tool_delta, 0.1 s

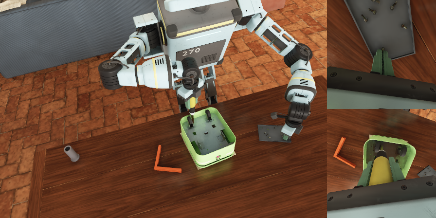R 18 857 728, -1 100 0, 75 1 67, 36. L 465 1087 656, 0 100 0, 65 0 76, 2. Base. Camera 1862, -10 77 63, 99 13 0

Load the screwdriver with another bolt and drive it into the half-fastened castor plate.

R501501505499500500490 L500500501500500500498 B500500500
